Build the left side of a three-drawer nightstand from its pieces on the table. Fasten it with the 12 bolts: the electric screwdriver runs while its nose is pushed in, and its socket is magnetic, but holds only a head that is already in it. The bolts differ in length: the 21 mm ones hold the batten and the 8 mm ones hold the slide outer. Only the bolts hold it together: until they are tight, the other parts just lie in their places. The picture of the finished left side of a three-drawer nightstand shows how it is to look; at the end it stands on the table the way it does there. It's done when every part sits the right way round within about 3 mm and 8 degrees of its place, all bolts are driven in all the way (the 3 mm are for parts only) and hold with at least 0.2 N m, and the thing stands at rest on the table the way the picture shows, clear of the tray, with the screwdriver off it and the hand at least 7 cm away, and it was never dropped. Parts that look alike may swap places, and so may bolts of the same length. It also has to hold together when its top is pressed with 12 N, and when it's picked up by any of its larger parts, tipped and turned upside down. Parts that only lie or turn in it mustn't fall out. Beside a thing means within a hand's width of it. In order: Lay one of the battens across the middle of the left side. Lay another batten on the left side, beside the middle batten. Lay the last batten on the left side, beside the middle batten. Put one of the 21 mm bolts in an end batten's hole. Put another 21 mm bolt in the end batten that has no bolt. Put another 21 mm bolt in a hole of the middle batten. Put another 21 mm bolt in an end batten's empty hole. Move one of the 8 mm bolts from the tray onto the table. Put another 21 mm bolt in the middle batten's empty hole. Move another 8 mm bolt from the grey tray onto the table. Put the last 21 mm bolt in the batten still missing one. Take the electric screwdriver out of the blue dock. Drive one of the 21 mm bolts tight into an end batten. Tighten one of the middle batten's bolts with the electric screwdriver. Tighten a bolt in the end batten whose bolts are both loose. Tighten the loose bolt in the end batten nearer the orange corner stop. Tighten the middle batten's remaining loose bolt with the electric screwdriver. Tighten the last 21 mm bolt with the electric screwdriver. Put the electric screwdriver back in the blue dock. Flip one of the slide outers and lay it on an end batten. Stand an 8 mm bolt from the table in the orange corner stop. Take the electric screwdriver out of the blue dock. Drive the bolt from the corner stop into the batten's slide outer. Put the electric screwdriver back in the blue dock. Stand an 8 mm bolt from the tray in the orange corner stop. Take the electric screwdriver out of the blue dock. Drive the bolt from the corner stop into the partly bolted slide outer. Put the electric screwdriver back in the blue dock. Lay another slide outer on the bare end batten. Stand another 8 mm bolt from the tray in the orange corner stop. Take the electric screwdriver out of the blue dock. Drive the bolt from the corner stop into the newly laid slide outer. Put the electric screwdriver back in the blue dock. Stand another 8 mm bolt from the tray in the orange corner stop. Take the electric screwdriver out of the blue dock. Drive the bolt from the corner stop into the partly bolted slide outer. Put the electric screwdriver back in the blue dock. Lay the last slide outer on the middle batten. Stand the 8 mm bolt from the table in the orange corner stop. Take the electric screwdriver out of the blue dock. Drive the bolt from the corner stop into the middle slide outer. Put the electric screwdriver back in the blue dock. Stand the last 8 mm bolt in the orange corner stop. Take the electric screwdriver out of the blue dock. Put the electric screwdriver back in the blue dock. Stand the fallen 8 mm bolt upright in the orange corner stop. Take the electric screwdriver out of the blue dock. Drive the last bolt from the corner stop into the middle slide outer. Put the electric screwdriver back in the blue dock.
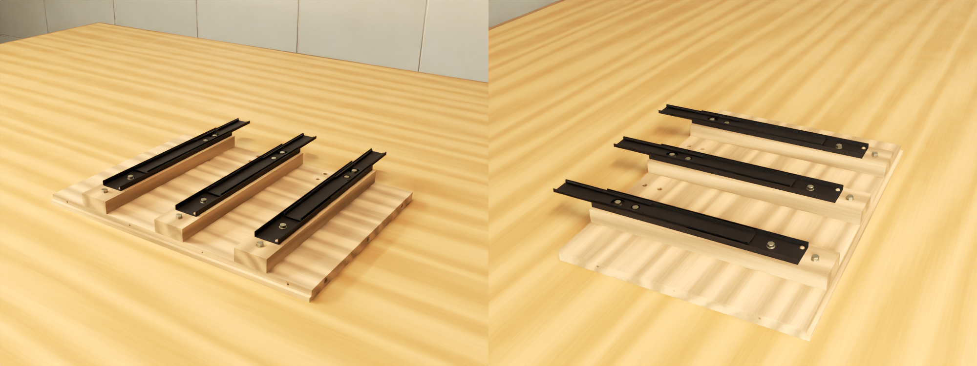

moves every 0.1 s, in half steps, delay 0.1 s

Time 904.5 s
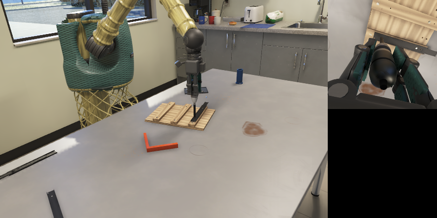C525 R528609531501600502543498590033e478483615

R500498502
hold
hold
R498498502
R498500502
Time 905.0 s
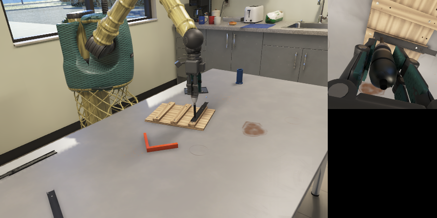C525 R528609531501600502543498590033e478483615

R500500502
R500500502
R500502502
hold
R498500502
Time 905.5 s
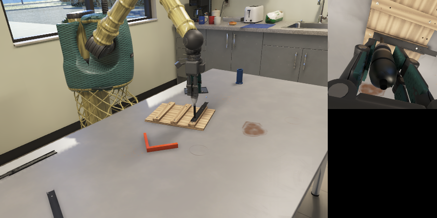C525 R528610531501600502543498590033e479483615

R498498500
R500498500
R500500500
R500502502
R500496502
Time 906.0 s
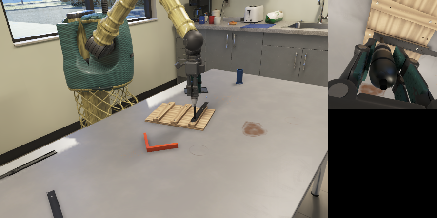C525 R528611531501600502543498590033e479483615

hold
hold
hold
hold
hold
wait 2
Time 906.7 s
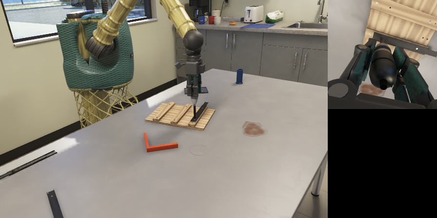C525 R528611531501600502543498590033e479483615

hold
hold
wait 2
R500494502
R500492502
R500490502
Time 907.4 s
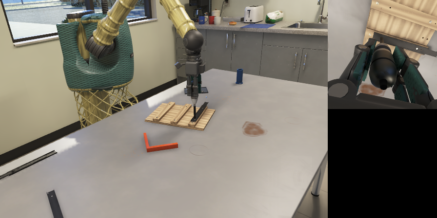C525 R528611531501600501543498590033e479483615

R501490504
R503492504
R503494504
hold
hold
